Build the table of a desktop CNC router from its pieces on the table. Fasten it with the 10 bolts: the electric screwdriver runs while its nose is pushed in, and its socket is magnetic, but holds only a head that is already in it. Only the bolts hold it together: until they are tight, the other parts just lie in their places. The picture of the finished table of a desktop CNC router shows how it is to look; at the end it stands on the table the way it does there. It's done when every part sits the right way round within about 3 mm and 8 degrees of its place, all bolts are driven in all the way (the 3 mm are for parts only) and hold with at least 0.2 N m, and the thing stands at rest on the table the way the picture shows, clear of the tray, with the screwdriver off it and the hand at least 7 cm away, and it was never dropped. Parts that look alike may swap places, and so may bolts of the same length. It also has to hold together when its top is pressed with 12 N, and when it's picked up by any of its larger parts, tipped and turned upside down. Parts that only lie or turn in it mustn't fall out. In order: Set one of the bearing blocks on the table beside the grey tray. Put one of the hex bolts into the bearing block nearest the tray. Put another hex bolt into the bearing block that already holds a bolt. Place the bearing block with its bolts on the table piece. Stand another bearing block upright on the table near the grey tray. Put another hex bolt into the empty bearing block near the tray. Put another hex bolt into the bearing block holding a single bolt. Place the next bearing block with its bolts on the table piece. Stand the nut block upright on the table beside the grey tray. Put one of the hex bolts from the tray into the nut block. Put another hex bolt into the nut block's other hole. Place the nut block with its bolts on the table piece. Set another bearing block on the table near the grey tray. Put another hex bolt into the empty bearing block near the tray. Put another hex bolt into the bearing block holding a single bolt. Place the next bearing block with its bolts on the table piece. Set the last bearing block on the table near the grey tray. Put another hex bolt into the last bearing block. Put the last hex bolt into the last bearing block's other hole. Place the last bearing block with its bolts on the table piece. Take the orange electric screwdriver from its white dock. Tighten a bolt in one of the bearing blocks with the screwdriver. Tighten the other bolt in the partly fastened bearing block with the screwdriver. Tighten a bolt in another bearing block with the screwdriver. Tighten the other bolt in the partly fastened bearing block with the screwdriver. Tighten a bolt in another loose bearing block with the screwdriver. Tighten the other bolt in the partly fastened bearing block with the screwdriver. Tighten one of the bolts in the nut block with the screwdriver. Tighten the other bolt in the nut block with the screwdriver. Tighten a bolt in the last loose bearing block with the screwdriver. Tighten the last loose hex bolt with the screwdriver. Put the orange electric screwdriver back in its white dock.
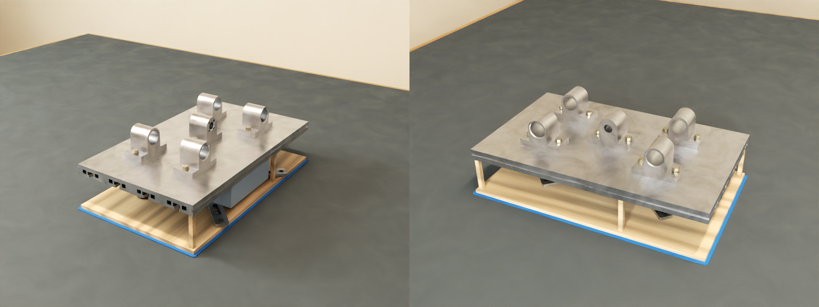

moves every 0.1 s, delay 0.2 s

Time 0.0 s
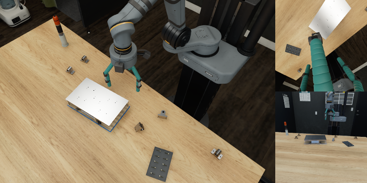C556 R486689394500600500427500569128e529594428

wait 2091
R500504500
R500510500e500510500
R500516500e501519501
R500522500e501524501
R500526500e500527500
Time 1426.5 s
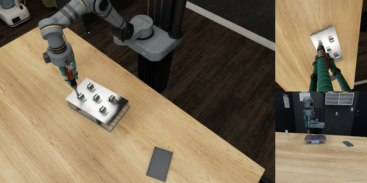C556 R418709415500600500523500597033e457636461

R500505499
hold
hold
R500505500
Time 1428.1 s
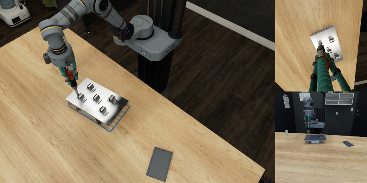C556 R418710415500600500523500597033e457636461

hold
hold
hold
hold
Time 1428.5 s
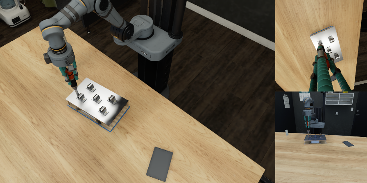C556 R419710415500600499523501597033e457636461

hold
hold
R500505499
R500506499
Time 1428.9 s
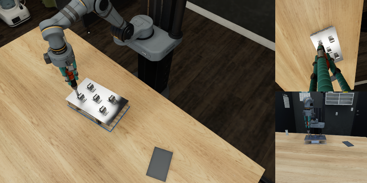C556 R419711415500600499523501597033e457636461

hold
hold
hold
hold
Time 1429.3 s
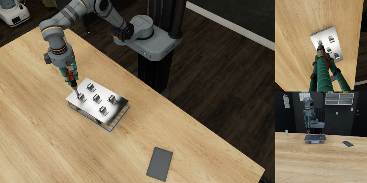C556 R419711415500600500523500597033e457636461

hold
hold
hold
R500506500
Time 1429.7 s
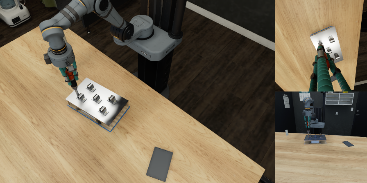C556 R419711415500600500523500597033e457636461

hold
hold
hold
hold
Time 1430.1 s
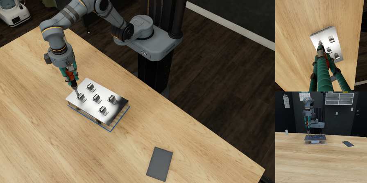C556 R418711416500600499522501597032e457636461

hold
hold
hold
hold
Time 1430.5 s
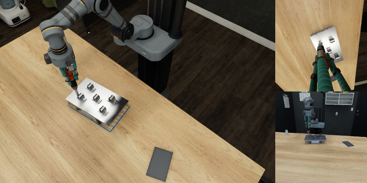C556 R419711416500600500523501597032e457636461

hold
Re505501493
hold
hold
R500506499
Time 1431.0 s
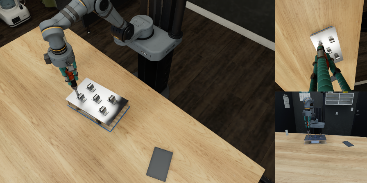C556 R418711416500600499523501597032e458636460

hold
hold
hold
hold
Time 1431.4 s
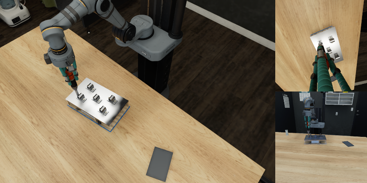C556 R419711416500600500523500597032e458636459

hold
R500504499
R499501499
R499497499
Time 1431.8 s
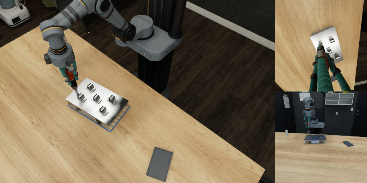C556 R419711416500600500523500597032e458636459

R500494499
R500491500
R500485500
R500482500
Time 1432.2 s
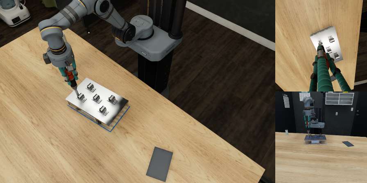C556 R418710415500600500523500597032e458636459

R500479499499500499500
R506481496
R516488491
R522496488500500500500
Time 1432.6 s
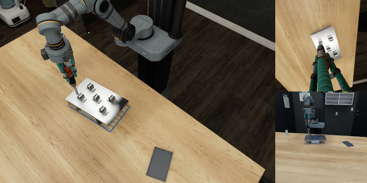C556 R418701415501600499523501597032e457637459

R519502490
R511504495
R503501499
hold
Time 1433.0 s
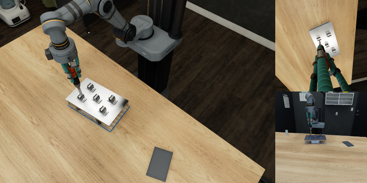C556 R426700411501600499523501597032e461636457

R500499500
hold
hold
hold
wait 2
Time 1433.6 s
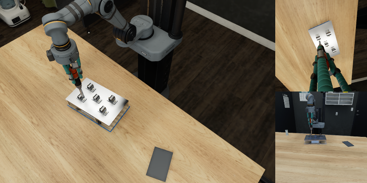C556 R427701410501600499523501597032e462636457

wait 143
R500500500
R500501500
R500503500
R500505500
R500506500
R500507500
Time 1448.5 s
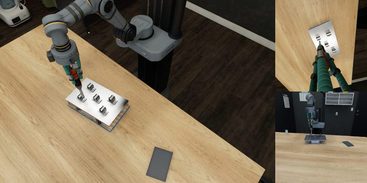C556 R426702410501600499523501597032e462636457

R501507500
R501506501
R500504501
R500503500
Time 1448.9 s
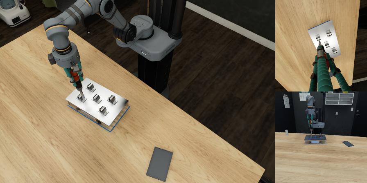C556 R427706410501600499523501597032e462636457

R500502500
R500501500
R500501501
R500501501
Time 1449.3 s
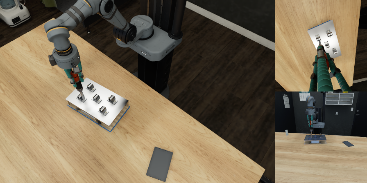C556 R426708410501600499523501597032e462636457

R500501500
R500501500
R501500500
R501500500
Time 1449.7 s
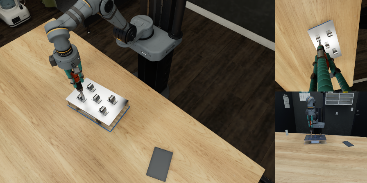C556 R426709410501600499523501597032e462636457

R500501500
hold
hold
hold
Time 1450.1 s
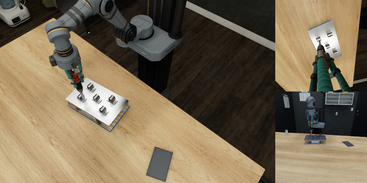C556 R426709410501600499523501597032e462636457

hold
hold
hold
hold
hold
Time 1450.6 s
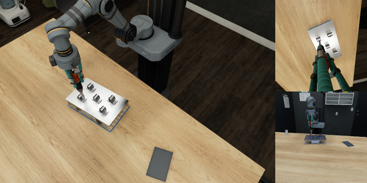C556 R426709410501600499523501597032e462636457

hold
hold
hold
hold
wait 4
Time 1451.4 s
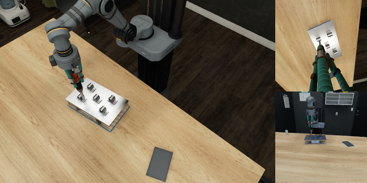C556 R426709410501600499523501597032e462636457

hold
hold
hold
hold
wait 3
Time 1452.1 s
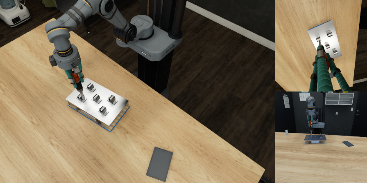C556 R426709410501600499523501597032e462636457

hold
hold
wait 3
R500503500
hold
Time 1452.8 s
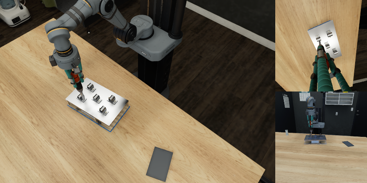C556 R426709410501600499523501597032e462636457

hold
R500503499
hold
R500503500
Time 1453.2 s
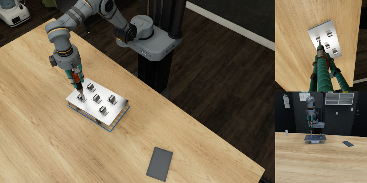C556 R426709410501600499523501597032e462635458

R500503500
R500503500
R500504499
hold
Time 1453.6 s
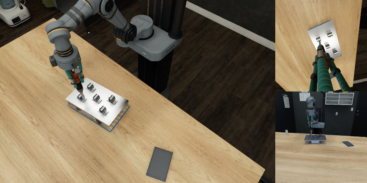C556 R427709410501600499523501597032e462635458

hold
hold
R500503500
R500504500
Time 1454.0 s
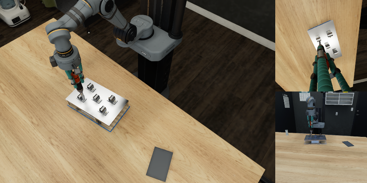C556 R427710410501600499523501597032e462635457

R500504500500500499500
R500503499
hold
hold
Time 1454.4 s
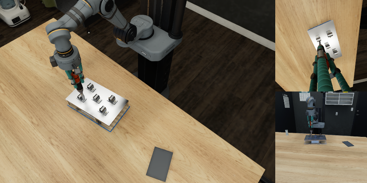C556 R426710410501600499523501597032e462635457

R500504500
hold
hold
hold
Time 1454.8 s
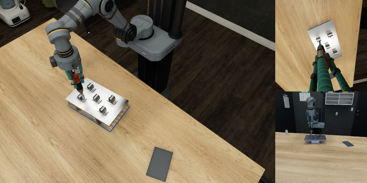C556 R426710410501600499523501597032e462635458

R500504499
hold
hold
hold
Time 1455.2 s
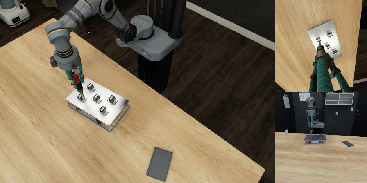C556 R426710410501600499523501597032e462636457

R501504500
hold
hold
hold
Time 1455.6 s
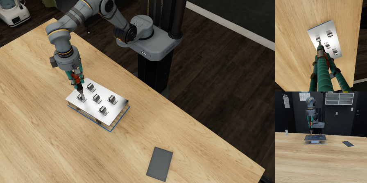C556 R427711410501600499523501597032e462635457

R500504499
hold
hold
hold
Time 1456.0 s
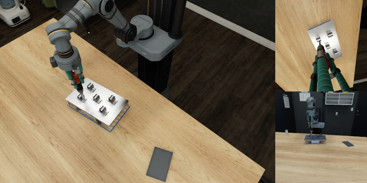C556 R427711410501600499523501597032e462636457

R500504500
hold
hold
hold
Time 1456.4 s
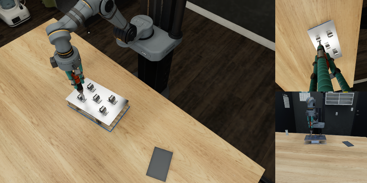C556 R427711410501600499523501597032e462635457

R500504499
hold
hold
hold
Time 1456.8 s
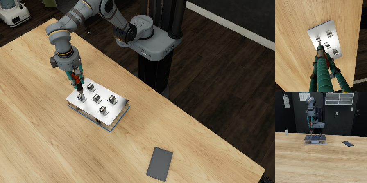C556 R427711410501600499522501597032e462636457

hold
hold
hold
hold
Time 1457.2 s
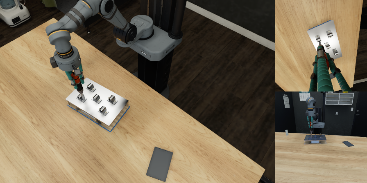C556 R426711410501600499523501597032e462636457

hold
hold
hold
hold
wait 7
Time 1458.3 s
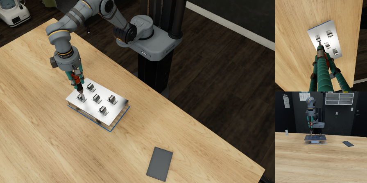C556 R426711410501600499523501597032e462636457

hold
hold
hold
hold
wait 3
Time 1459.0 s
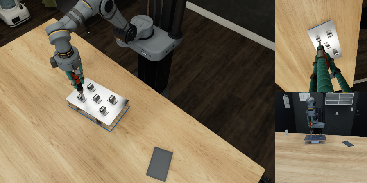C556 R426711410501600499523501597032e462636457

hold
hold
hold
hold
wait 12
